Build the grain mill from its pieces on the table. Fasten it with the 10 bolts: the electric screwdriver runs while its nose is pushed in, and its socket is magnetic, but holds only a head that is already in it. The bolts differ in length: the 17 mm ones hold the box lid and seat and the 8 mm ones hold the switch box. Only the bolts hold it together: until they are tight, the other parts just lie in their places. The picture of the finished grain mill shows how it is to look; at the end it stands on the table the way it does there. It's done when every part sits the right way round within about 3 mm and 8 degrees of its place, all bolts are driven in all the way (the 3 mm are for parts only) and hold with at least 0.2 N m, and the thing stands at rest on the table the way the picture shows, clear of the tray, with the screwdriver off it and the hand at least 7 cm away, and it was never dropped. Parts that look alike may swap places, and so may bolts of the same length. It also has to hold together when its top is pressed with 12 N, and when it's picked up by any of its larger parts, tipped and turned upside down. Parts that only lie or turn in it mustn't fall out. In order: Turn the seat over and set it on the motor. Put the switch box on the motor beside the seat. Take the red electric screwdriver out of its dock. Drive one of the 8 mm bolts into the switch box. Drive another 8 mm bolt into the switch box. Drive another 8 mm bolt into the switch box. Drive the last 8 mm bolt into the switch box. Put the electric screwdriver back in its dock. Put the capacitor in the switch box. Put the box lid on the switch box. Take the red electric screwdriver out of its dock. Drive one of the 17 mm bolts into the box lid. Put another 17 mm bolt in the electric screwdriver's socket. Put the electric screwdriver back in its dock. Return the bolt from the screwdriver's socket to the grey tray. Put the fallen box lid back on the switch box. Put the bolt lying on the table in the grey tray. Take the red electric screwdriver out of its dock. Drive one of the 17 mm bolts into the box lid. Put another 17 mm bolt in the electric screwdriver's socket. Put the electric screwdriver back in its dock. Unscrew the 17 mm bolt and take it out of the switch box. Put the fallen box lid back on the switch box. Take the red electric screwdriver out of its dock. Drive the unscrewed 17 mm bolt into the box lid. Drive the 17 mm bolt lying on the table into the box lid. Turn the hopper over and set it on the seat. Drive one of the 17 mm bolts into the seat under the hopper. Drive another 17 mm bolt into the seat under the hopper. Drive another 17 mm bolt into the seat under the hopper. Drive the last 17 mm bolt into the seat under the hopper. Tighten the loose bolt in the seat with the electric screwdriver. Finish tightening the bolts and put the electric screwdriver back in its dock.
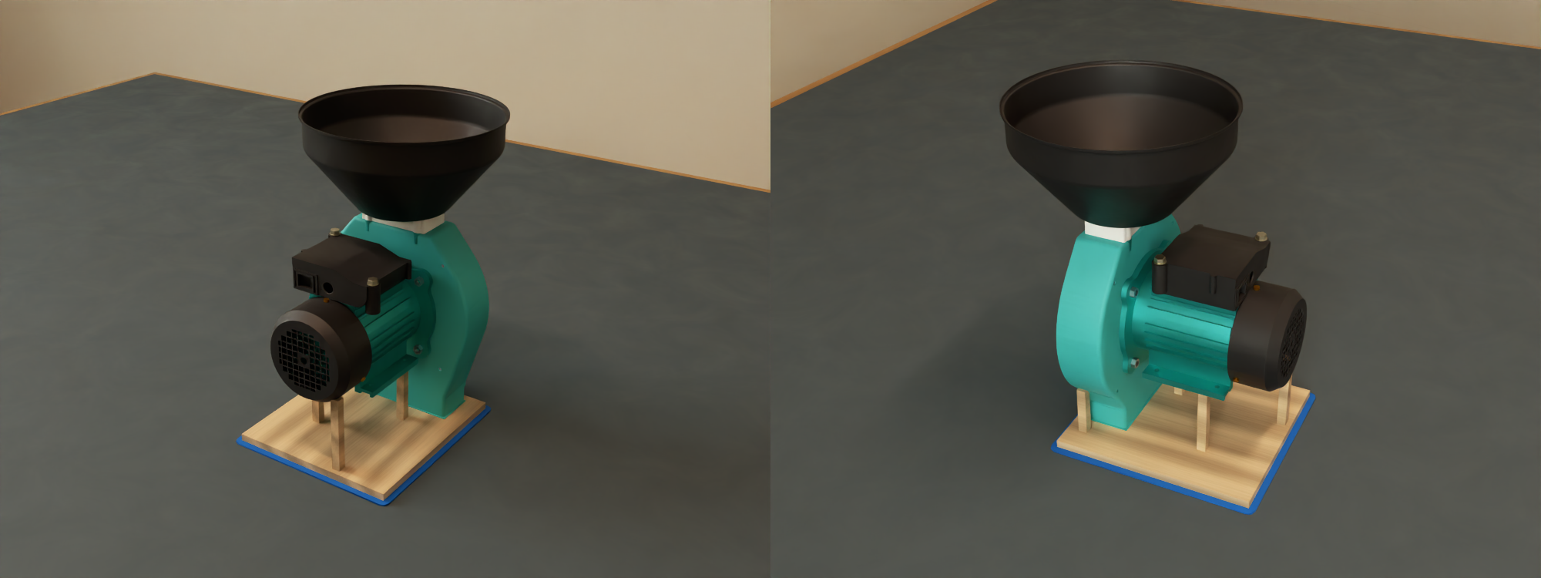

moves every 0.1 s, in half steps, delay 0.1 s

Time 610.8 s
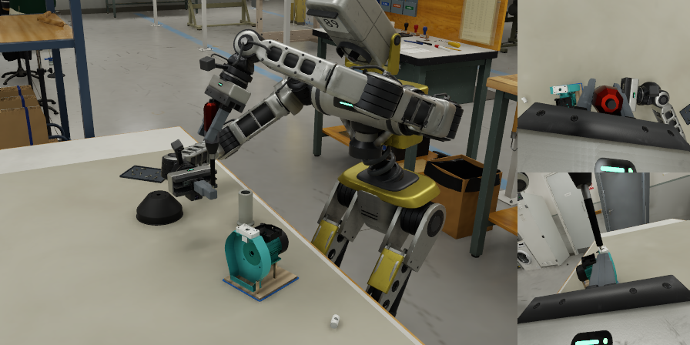C522 R476637550554497416416500446000e474646663 L472603549455586476454501589030e561575536

hold
hold
hold
hold
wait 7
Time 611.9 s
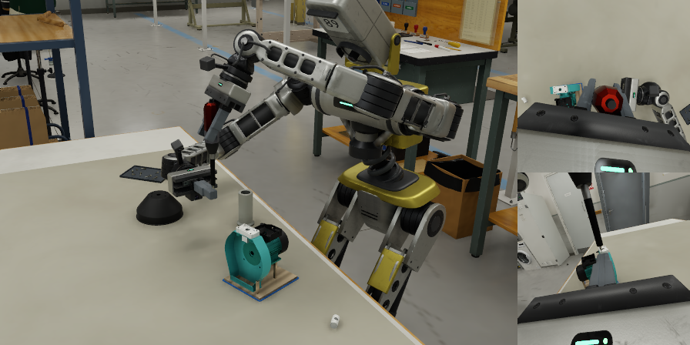C522 R476637550554497416416500446000e474646663 L472603549455586476454501589030e561575536

hold
hold
hold
hold
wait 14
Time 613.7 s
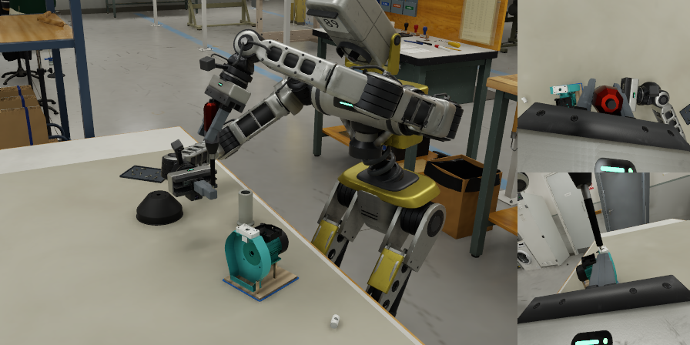C522 R476637550554497416416500446000e474646663 L472603549455586476454501589030e561575536

hold
hold
hold
hold
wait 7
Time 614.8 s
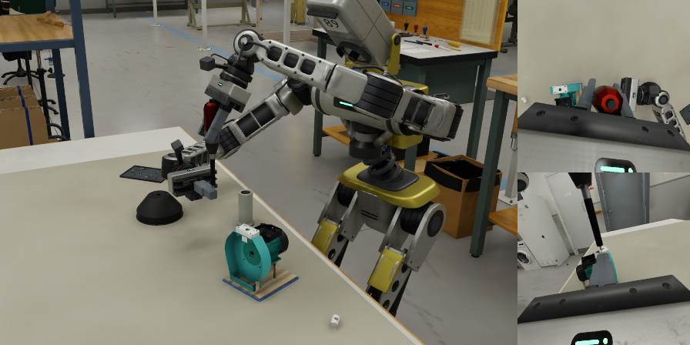C522 R476637550554497416416500446000e474646663 L472603549455586476454501589030e561575536

hold
hold
hold
hold
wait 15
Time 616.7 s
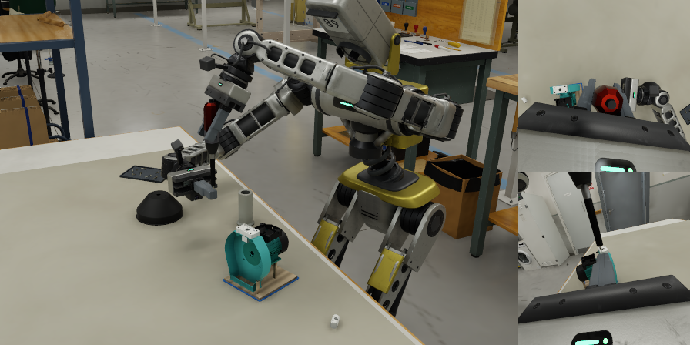C522 R476637550554497416416500446000e474646663 L472603549455586476454501589030e561575536

hold
hold
hold
hold
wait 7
